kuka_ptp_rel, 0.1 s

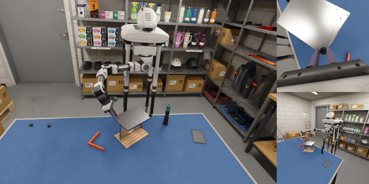R joints 77 89 -89 78 -64 86 -81, 730 -266 967, 6 47 -88, 99 -15 -1, 23. Torso joints 690. Base. Camera 1649 -239 1700, -86 12 -50, 10 99 7

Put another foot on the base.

PTP_REL {A1 0.00, A2 0.07, A3 0.06, A4 0.00, A5 0.06, A6 0.06, A7 0.04}
GRIP(38.3)
